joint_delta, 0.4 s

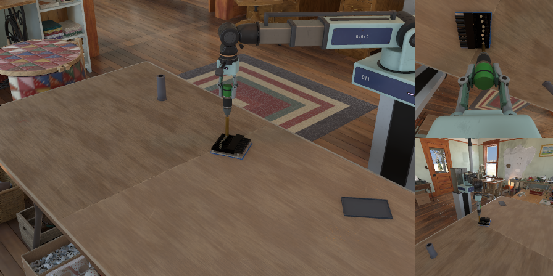R joints 35 92 93 93 0 -91 115, 579 -371 206, 0 -1 -100, 50 -87 1, 35. Torso joints 685. Base. Camera 1782 924 1040, -56 -66 -50, -76 65 -1

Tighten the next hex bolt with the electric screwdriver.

R504514499499505488497486
